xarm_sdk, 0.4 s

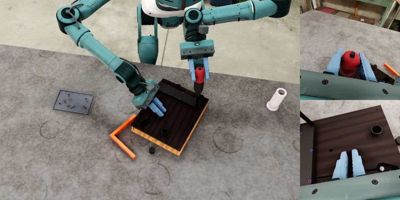R 569 -135 826, 40 59 -70, 83 -56 1, 11. L 559 -9 1015, 93 0 -36, -3 -100 -9, 34. Base. Camera 1154 -239 1830, -54 6 -84, 10 100 0
right.set_servo_cartesian([568.7, -134.5, 825.6, 179.5, -45.3, 56.2])
right.set_gripper_position(88)
left.set_servo_cartesian([558.8, -8.9, 1015.2, -165.5, -67.9, -15.3])
left.set_gripper_position(261)
base.move(0.0, 0.0, 0.0)

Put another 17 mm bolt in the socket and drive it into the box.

right.set_servo_cartesian([568.2, -138.4, 799.0, 180.0, -42.5, 55.4])
left.set_servo_cartesian([555.3, -12.4, 1012.5, -164.6, -66.7, -16.6])
left.set_gripper_position(76)
